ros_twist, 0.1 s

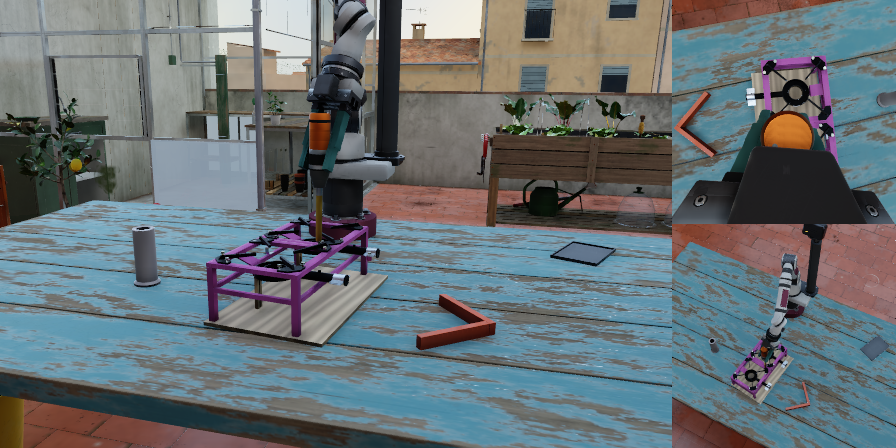R 477 77 242, 42 -14 -90, -30 -95 1, 35. Camera 1343 339 364, -94 -25 -24, -26 97 1

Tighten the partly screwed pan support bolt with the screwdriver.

twist: {linear: {x: -0.003, y: -0.002, z: -0.004}, angular: {x: 0.00, y: 0.00, z: 0.00}}
gripper: {position: 0.025}
